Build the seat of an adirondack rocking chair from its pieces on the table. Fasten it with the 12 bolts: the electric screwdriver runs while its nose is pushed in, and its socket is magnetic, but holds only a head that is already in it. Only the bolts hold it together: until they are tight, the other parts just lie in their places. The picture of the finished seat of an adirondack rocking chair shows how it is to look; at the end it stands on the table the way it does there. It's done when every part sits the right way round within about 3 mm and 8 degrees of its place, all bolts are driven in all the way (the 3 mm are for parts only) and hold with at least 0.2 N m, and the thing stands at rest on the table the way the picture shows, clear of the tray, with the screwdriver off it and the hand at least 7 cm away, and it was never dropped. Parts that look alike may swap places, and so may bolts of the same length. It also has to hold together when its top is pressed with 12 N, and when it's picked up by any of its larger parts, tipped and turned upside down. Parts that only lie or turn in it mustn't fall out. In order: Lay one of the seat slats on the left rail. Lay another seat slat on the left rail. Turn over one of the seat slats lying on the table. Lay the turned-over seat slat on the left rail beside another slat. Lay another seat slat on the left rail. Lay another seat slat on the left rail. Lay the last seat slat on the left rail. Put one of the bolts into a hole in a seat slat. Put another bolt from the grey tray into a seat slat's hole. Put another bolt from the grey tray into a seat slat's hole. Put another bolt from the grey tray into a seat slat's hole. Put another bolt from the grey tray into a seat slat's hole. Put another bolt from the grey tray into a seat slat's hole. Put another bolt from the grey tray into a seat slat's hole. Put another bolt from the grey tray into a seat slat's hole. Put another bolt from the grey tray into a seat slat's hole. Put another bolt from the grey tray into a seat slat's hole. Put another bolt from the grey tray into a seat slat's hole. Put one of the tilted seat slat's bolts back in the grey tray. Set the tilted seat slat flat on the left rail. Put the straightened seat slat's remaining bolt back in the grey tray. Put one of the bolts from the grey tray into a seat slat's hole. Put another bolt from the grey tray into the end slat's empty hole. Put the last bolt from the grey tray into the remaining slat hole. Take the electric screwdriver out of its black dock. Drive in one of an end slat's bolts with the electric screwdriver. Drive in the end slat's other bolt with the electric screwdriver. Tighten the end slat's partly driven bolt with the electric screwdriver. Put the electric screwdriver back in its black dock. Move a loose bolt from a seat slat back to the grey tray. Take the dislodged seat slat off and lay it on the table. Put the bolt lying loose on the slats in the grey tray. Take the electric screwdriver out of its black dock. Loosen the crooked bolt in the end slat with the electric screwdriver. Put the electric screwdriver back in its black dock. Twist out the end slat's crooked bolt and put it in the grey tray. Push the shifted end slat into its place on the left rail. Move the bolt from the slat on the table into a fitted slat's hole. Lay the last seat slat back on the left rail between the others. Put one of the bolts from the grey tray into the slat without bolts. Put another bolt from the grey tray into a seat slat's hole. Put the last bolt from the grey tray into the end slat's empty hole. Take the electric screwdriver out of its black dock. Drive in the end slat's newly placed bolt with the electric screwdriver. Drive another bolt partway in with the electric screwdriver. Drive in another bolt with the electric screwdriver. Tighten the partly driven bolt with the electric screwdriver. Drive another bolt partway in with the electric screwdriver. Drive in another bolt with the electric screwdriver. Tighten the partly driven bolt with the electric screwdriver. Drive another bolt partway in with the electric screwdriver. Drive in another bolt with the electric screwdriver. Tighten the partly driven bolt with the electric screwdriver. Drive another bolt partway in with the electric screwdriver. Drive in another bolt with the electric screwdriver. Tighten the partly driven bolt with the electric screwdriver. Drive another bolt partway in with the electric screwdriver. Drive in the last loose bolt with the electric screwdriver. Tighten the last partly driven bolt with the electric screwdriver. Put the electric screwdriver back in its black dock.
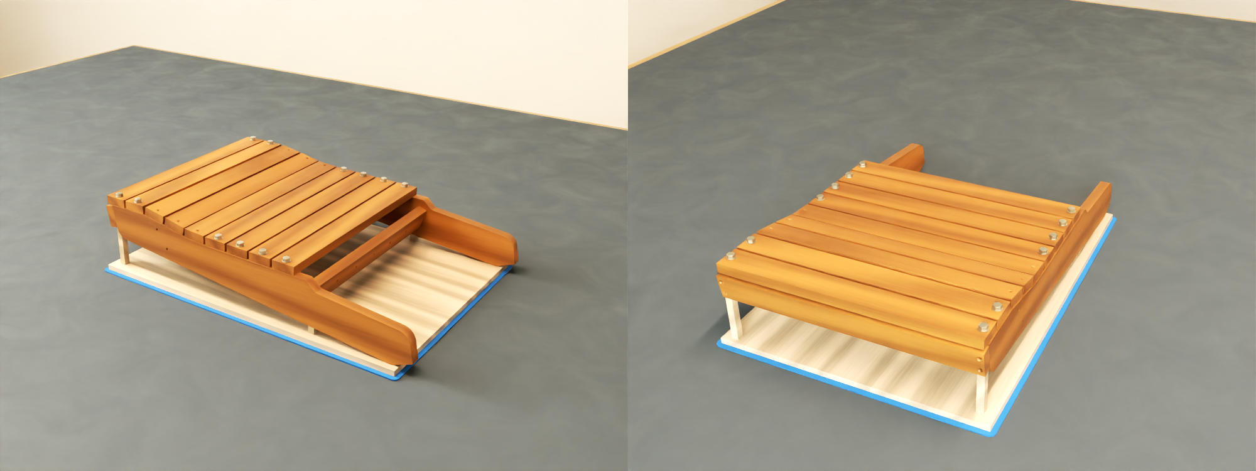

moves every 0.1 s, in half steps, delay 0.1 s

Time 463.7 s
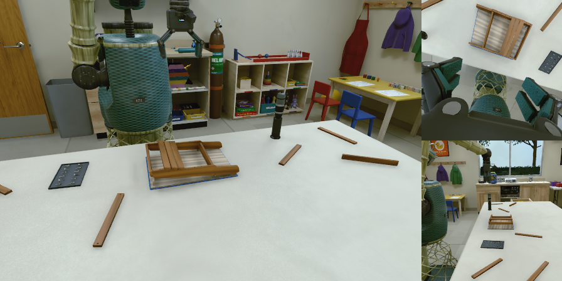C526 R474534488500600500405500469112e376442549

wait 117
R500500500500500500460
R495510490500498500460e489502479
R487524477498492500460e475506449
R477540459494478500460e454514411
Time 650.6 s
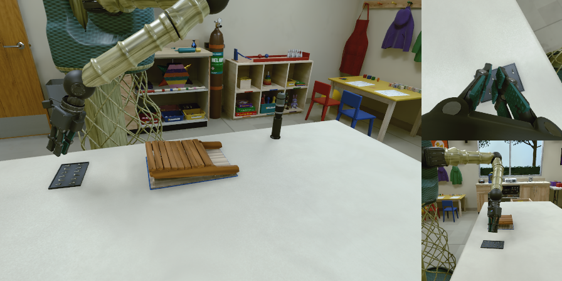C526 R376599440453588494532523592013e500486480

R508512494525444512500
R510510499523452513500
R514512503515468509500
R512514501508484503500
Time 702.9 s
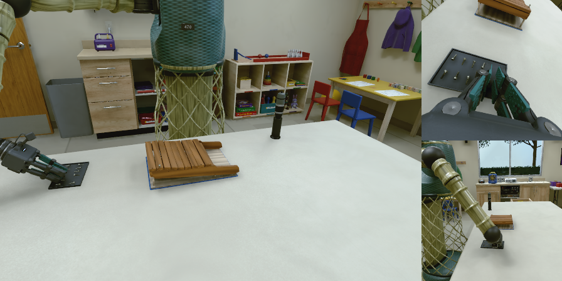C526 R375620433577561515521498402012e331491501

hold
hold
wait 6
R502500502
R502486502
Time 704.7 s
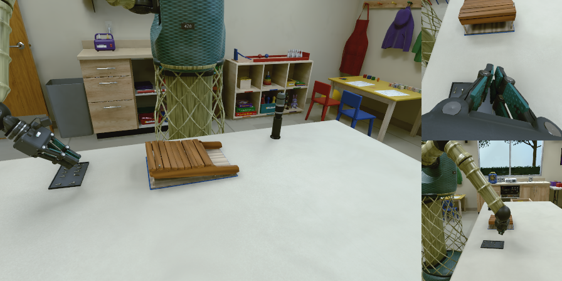C526 R393605430563574524501530405006e345468491

R587484485537528546500
R587488485533530546500
R585488485529530546500e646468461
R585486485527530546500
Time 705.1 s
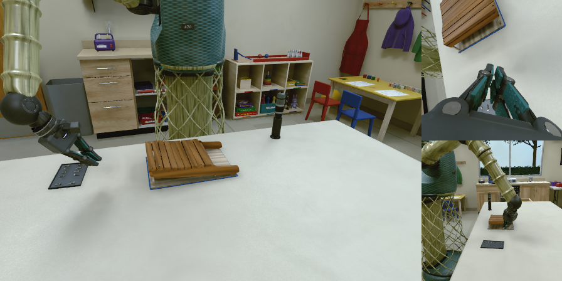C526 R408602427545583533472548417006e376457478

R581488487523532549500
R585488485521534551500
R587488483519534551500
R587488485515534551500
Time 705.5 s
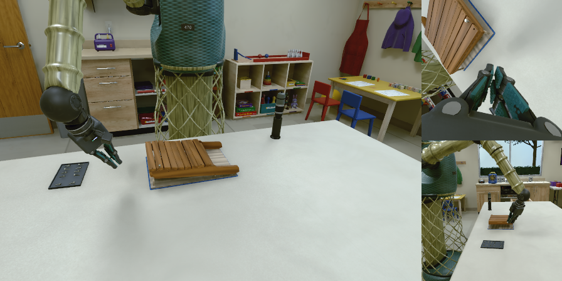C526 R428599423520589542433543440006e410452473

R585488485511534553500
R585488485507534554500
R587490487505532554500e634542522
R577506489503526542500e583550513
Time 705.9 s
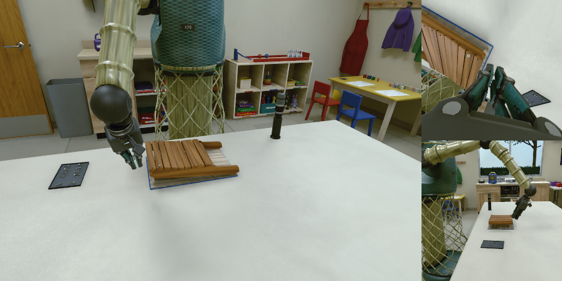C526 R447596419496588546408515463006e443457475

R562526490502516526500e536554502
R534538492501508512500e500548492
R512540495
R502528500
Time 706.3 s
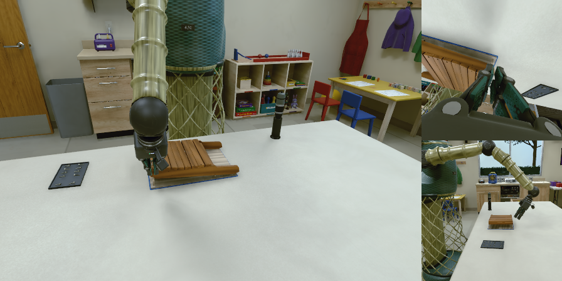C526 R458600417485586549404499473006e455468476

hold
hold
hold
hold
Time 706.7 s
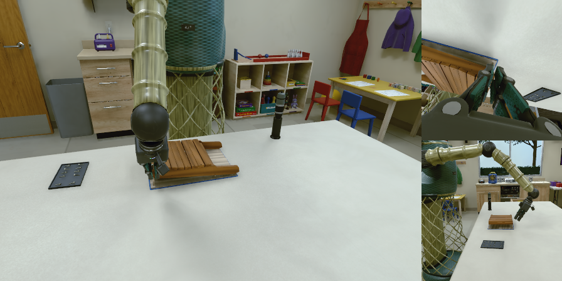C526 R458604417486586548404499473006e454470475

hold
hold
hold
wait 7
R498500504
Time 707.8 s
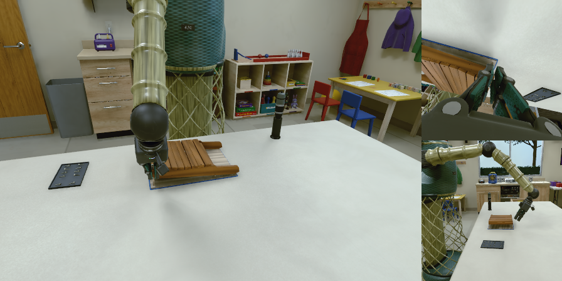C526 R458604417486586548404499473006e454470475

R497500510
R497502514
R497502514
R497502512
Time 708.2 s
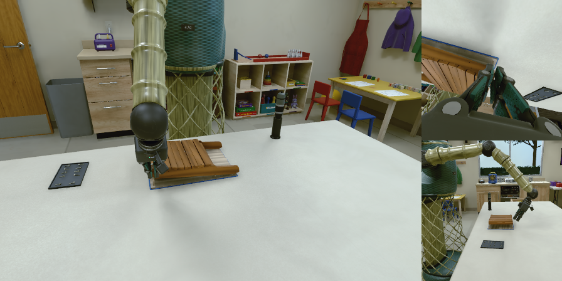C526 R457604419486586548404499473006e454469475

R497502510
R498500508
R500500504
R500502502
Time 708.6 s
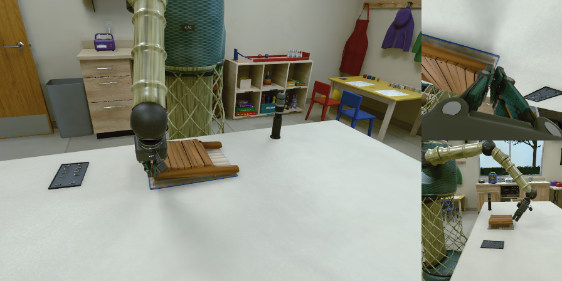C526 R457605421486586548404499473006e454468476

hold
hold
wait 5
R502500500
R502502500
